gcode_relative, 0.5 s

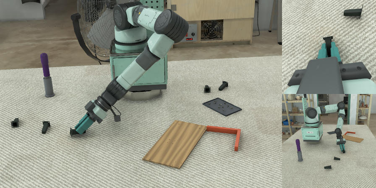R 378 -251 28, 26 -72 -64, -94 -34 0, 15. Camera 1819 -7 840, -91 0 -42, 3 100 -4

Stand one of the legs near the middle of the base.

G91 G1 X11.5 Y33.1 Z27.3 A11.1 B-0.2 C-3.9 S0.1
